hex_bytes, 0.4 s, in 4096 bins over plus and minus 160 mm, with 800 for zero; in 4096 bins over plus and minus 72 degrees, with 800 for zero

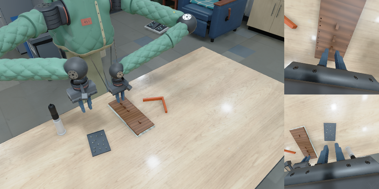R -261 661 691, 0 100 0, -80 0 -59, 22. L -152 873 981, 0 100 0, -80 0 -60, 22. Base. Camera 1693, -2 65 76, 100 2 0

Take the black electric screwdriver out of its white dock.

800800800800800800CD98067FF782800800800CD9800800800
